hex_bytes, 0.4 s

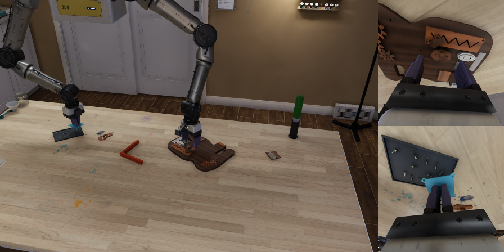R -596 955 1548, 0 100 0, 61 0 79, 7. L 5 956 1383, 0 100 -1, -69 1 72, 68. Base. Camera 1780, 0 53 85, 100 0 0

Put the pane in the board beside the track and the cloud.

3BE6FC8057F580890BFFF800800800800800800471800800800
